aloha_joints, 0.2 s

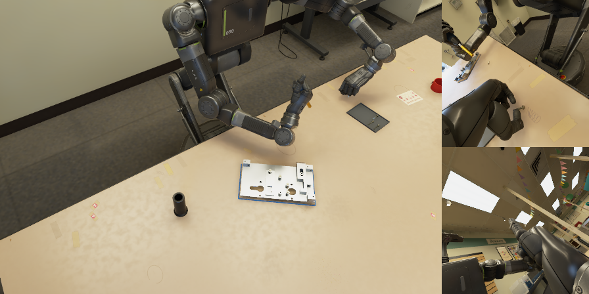R joints 36 -1 -31 60 148 -95 -14, 374 42 256, -87 29 40, 49 64 60, 0, tips 67 94 79, 21 38 75, 5 33 71, -11 28 66, -28 40 74. L joints 37 64 -44 79 107 -83 -99, 387 396 9, 0 0 -100, 18 98 0, 6, tips 18 -32 107, 18 -62 108, 6 -43 74, -10 -40 66, -21 -39 60. Torso joints 272. Base. Camera 1072 -720 1057, -54 35 -77, 54 84 0
[0.644, 1.118, -0.765, 1.373, 1.871, -1.456, -1.730, 0.06, 0.018, -0.032, 0.107, 0.018, -0.062, 0.108, 0.006, -0.043, 0.074, -0.010, -0.040, 0.066, -0.021, -0.039, 0.060, 0.633, -0.026, -0.537, 1.050, 2.589, -1.651, -0.252, 0.00, 0.067, 0.094, 0.079, 0.021, 0.038, 0.075, 0.005, 0.033, 0.071, -0.011, 0.028, 0.066, -0.028, 0.040, 0.074, 0.272, 0.000, 0.000, 0.000]

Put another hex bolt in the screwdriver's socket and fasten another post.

[0.640, 1.108, -0.769, 1.356, 1.866, -1.457, -1.749, 0.06, 0.018, -0.032, 0.107, 0.018, -0.062, 0.108, 0.006, -0.043, 0.074, -0.010, -0.041, 0.066, -0.021, -0.039, 0.059, 0.635, -0.026, -0.537, 1.050, 2.588, -1.653, -0.255, 0.00, 0.064, 0.096, 0.080, 0.022, 0.039, 0.071, 0.005, 0.034, 0.065, -0.011, 0.031, 0.061, -0.028, 0.040, 0.072, 0.273, 0.000, 0.000, 0.000]
